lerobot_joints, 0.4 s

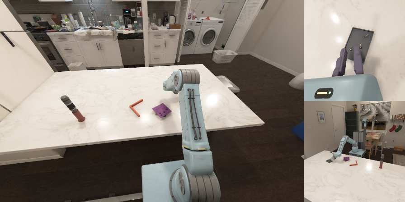R joints 6 53 5 84 -98 69 -71, 696 -186 818, 21 -81 -55, -97 -25 0, 18. Torso joints 406. Base. Camera 21 175 1397, 71 -8 -70, -12 -99 0
{"j1.pos": 5.8, "j2.pos": 53.1, "j3.pos": 5.1, "j4.pos": 83.8, "j5.pos": -98.3, "j6.pos": 68.6, "j7.pos": -70.8, "grip.pos": 25, "t1.pos": 406.3, "forward.pos": 0.0, "left.pos": 0.0, "turn_left.pos": 0.0}

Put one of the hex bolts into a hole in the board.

{"j1.pos": 5.9, "j2.pos": 54.2, "j3.pos": 4.7, "j4.pos": 84.1, "j5.pos": -99.1, "j6.pos": 67.8, "j7.pos": -68.8, "grip.pos": 25, "t1.pos": 406.4, "forward.pos": 0.0, "left.pos": 0.0, "turn_left.pos": 0.0}
